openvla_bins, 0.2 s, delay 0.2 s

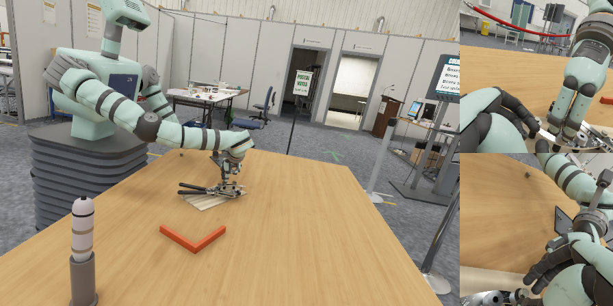R -16 97 1002, -14 94 31, -14 -32 94, 14, tips 12 26 104, 20 53 105, 5 53 106. L -12 81 1049, -46 66 -60, -88 -25 40, 5, tips 15 -27 90, 15 -52 92, 5 -36 62. Base. Camera 449, 14 -94 -30

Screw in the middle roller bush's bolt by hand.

128 128 128 128 128 128 31 128 130 128 128 126 128 128 124 129 128 128 128 128 128 128 13 128 128 128 128 128 128 128 128 128 128 128 128
